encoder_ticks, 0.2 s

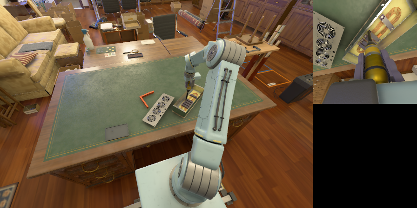R joints 37 49 22 83 -39 62 -21, 593 -251 924, -4 -1 -100, -8 -100 2, 32. Torso joints 539. Base. Camera 13 161 1523, 62 -20 -76, -30 -95 0
2474,2606,2294,2997,1603,2754,1807,32,539,0,0,2048

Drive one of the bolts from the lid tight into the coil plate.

2475,2610,2294,2997,1603,2751,1808,0,539,0,0,2048
